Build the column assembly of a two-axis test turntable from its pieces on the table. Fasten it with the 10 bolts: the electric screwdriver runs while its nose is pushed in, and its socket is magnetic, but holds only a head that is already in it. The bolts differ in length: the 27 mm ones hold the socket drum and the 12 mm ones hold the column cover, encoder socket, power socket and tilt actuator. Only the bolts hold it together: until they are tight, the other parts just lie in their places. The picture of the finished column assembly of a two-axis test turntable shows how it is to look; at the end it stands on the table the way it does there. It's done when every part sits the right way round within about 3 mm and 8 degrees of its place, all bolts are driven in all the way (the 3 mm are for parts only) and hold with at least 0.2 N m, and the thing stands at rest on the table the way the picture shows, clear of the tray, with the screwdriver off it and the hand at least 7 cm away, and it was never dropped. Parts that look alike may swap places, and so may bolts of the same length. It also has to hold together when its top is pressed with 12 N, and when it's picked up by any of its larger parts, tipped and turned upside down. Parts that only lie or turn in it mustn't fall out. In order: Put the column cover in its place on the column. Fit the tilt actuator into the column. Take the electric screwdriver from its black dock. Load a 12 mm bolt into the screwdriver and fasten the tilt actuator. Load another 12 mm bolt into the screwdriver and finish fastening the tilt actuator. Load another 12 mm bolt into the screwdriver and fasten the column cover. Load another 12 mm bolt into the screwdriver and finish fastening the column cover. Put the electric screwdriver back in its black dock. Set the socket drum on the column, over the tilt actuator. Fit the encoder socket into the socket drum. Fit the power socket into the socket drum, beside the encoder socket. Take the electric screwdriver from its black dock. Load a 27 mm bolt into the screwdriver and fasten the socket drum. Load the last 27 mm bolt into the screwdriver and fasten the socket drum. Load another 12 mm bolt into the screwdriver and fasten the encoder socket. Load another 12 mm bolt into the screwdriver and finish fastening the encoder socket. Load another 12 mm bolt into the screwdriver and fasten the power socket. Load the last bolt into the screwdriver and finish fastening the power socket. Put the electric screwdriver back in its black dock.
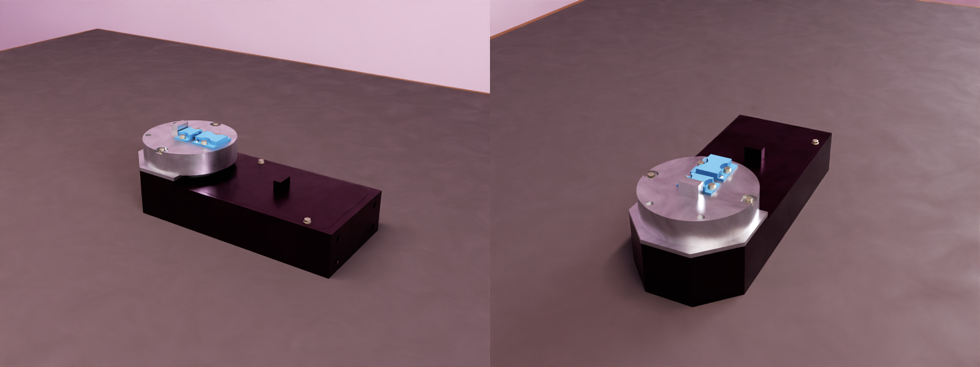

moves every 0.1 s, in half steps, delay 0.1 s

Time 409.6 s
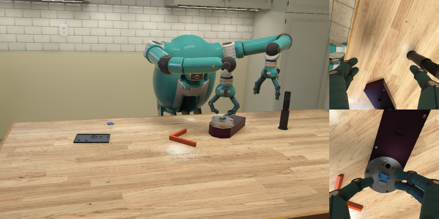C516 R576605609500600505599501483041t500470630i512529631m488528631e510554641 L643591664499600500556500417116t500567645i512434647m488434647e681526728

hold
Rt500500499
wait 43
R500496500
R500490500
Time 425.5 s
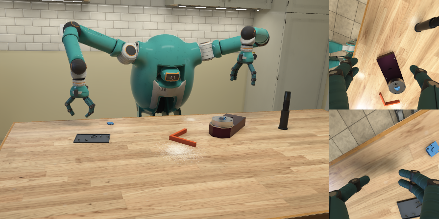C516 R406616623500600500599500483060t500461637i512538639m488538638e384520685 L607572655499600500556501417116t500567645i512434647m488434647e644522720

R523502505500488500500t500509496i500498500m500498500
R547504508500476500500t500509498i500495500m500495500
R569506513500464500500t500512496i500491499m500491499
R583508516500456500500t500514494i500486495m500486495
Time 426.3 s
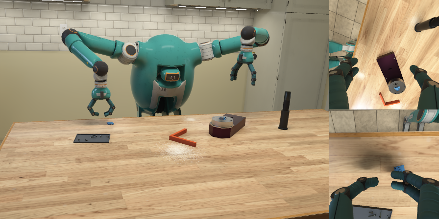C516 R433618628500600500595500532026t500478630i512522631m488522631e384529678 L607572655500600500556501417116t500567645i512434647m488434647e644522719

R547520508500474498500
R525526505500486500500i500502500
R508528502
R500524500
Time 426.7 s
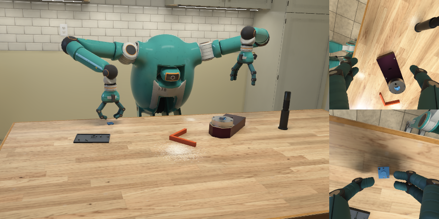C516 R442623630500600500588500548037t500472629i512526630m488527630e385538672 L607572655500600500556501417116t500567645i512434647m488434647e644522719

R500518502
R500510502
hold
hold
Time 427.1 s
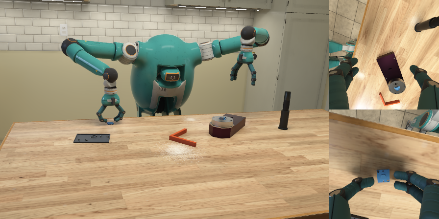C516 R442626630500600500588500548037t500472629i512527630m488527630e385541671 L607572655499600500556500417116t500567645i512434647m488434647e644522720

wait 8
R500504500
R500514498
R500518498
R500510500
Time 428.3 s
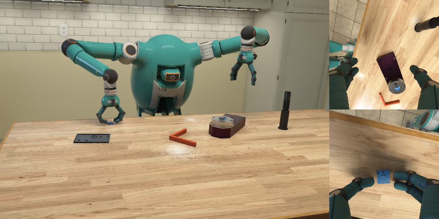C516 R442628630500600500588500548037t500472629i512527630m488527630e385542671 L607572655499600500556501417116t500567645i512434647m488434647e644522720

hold
hold
Rt500504500i500497500m500497500
Rt500513500i500488500m500488500
hold
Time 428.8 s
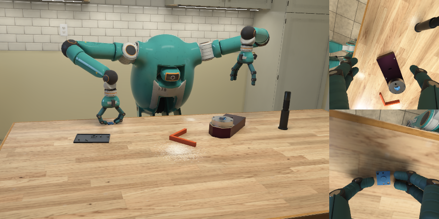C516 R442629630500600500588500548036t500473629i512526630m488526630e385542670 L607572655499600500556500417116t500567645i512434647m488434647e644522720

Rt500499500i500500499m500500499
Rt500499499i500501499m500500499
Rt500500498i500501499
Rt500503499i500498500m500498500
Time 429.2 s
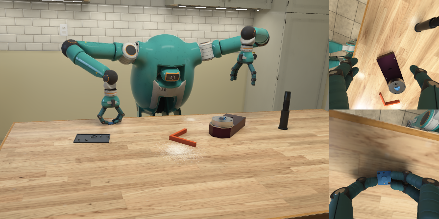C516 R442629630500600500588500548025t500479630i512521630m488521630e385542670 L608572655499600500556501417116t500567645i512434647m488434647e644522720

hold
Ri500497500m500498500
Rt500502499m500498499
hold
Rt500503499
Rm500498500
hold
Ri500497499
R500502500
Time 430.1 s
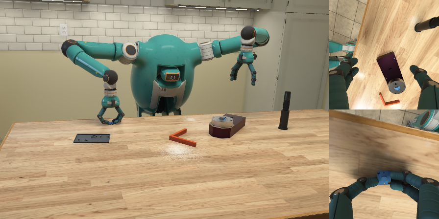C516 R442629630500600500588500548021t500480629i512519630m488519630e385542670 L607572655499600500556500417116t500567645i512434647m488434647e644522720

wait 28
Lt500496500i500504500m500504500
L493500496499500506500t500488500i500512500m500512500
L486500491497498514500m500512500
R500500500 L477500485495496523500t500491500i500511500m500512500
R500498500 L467500483491496531500t500495500i500511500m500512500
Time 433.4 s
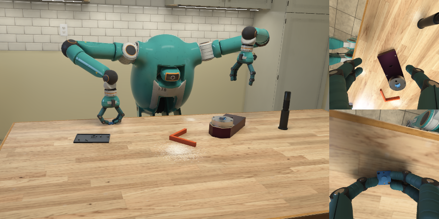C516 R442629630500600500588500548021t500480629i512519630m488519630e385542670 L605572654492600499556503418095t500556645i512444647m488445647e644523720

R500496500t500503498 L463498482490496537500t500496500i500512498m500512497
R500492500 L461498479491496541500t500495500i500512494m500512492
R502480500 L460500477491494541500t500492500i500512488m500513486
R508470500501502496500 L460500477491494541500t500491497i500512486m500512487
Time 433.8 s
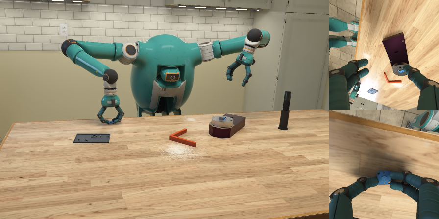C516 R442627630500600500588500547021t500481629i512519630m488519631e385542671 L596572649465593492557514419074t500551646i512459643m488461642e646525722

R523458499503506488500 L459500479491496541500t500491494i500511490m500511492
R540452496506510481500 L459500479491496541500t500491491i500510495m500510497
R559452494510514473500 L460500477491496541500t500487487i500510499m500510499
R575452492513518466500 L460500477491496541500t500489489i500506499m500506499
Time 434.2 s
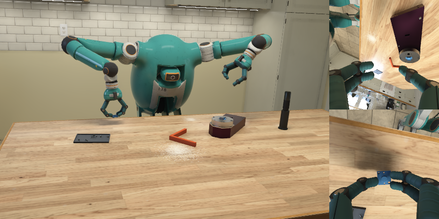C516 R449618630511599503590489542021t500481629i512519630m488519631e385538672 L586571644439577485553526419047t500538638i512473631m488474631e647528723

R584452491515520460500 L458502479493498541500t500492493i500506499m500506499
R583456493517520461500 L458502479493498541500t500495498i500505500m500503500
R583456493519518461500 L456502476493496541500t500495500e501524486
R583456493519518461500m500497499 L458504479494496540500t500495500i500502500
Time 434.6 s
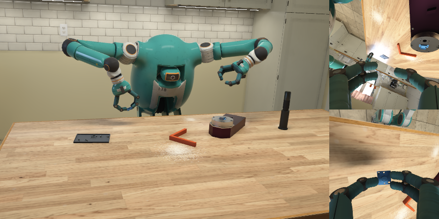C516 R468607629539591511588459526021t500481629i512519630m488519631e386541669 L576571639418554480545537419030t500528629i512480631m488481631e647533722

R583458493521518461500 L458502479494498540500m500501500
R585458494522516462500 L460502477493498541500t500494498i500503498m500504498
R586458492522514462500e518536473 L458502477493498541500t500491496i500506497m500507497
R586456492524514462500 L456504476496498540500t500490496i500508497m500508497
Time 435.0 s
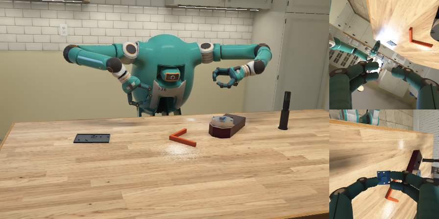C516 R487597627565574517574433506021t500481629i512519630m488519631e389548664 L567571634406525476533546417021t500521628i512483630m488483630e647541717

R584456491524514464500 L459502479495498534500t500494498i500505498m500504498
R586456492526512463500 L461500481496498528500t500503503i500495502m500495502
R588458492526510463500 L464500486498500518500
R588460492526510465500 L465502491
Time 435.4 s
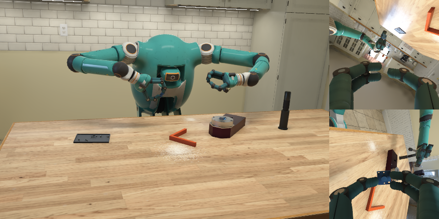C516 R507587625585548522552416485021t500480629i512519630m488519631e395558657 L557571629403502475522550416013t500516627i512486629m488486629e645554711

R587458494528508465500e547556471 L467500493500500502500
R587458494528508463500 L469500493
R583460493528506465500 L469500491
R577464496527504469500 L469500491
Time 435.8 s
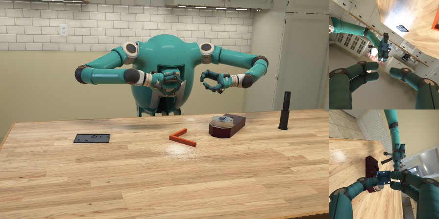C516 R526576624595519525527411463021t500480629i512519630m488519631e406571650 L550571627403500475521550416020t500519629i512482630m488482630e643558707

R558472496520502476500e555558491 L471498494
R537482498512502484500 L473500494
R516492499506502491500 L480500496
R504498499 L489500496
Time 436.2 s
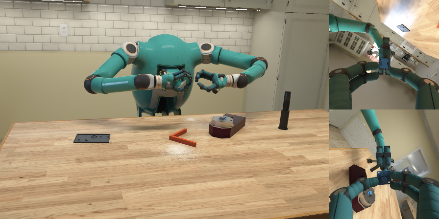C516 R538571623597501525513413452021t500480629i512519630m488519631e418583647 L544571626403500475521550416020t500519629i512482630m488482630e641559703

R500500500500500500500t500503499 L494500499
hold
hold
hold
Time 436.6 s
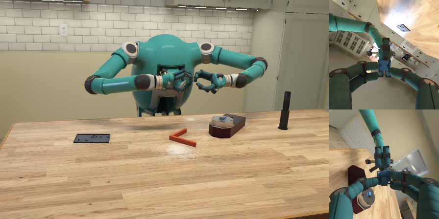C516 R538570623597500524512414451021t500480629i512519630m488519631e418584648 L543571625403500475521550416020t500519629i512482630m488482630e640560702

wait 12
L498500500
L490500498500498500500
L480500496500496502500
L477498493
